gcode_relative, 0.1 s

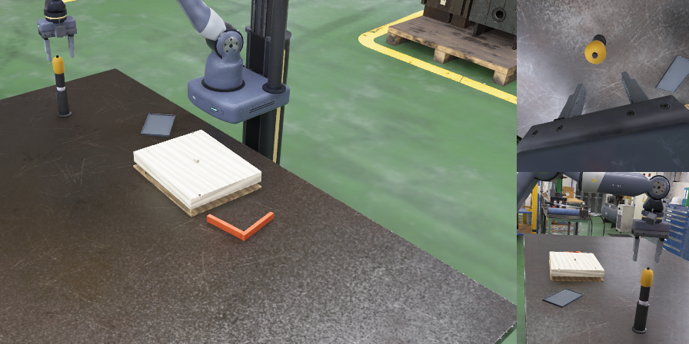R 615 -177 239, 0 0 -100, -98 21 0, 62. Base. Camera 1518 1657 1062, -60 -59 -54, -73 69 5

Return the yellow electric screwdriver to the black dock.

G91 G1 X0.4 Y0.6 Z0.2
